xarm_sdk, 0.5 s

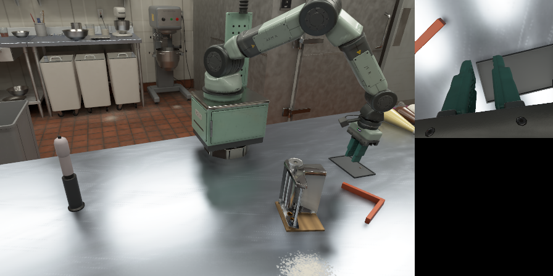R 358 323 94, -12 -5 -99, -99 11 12, 24. Camera 975 -466 579, -84 32 -44, 35 94 1
arm.set_servo_cartesian([358.2, 323.1, 94.1, 173.3, -3.7, -96.1])
arm.set_gripper_position(213)

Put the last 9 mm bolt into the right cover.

arm.set_servo_cartesian([335.7, 392.9, 52.6, 178.5, -0.8, -76.6])
